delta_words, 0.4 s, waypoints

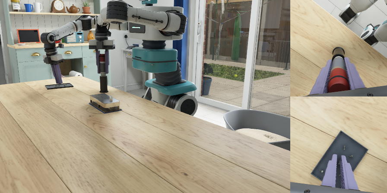R -511 322 1560, 11 98 15, 81 -1 -59, 10. L -225 238 1423, 0 100 0, 99 0 -15, 32. Base. Camera 1112, 0 26 97, 100 0 0

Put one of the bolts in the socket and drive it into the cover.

R left 14 tipaway 7 cw 10 tipright 6 L near 1 tipaway 0 close 32 B500500500
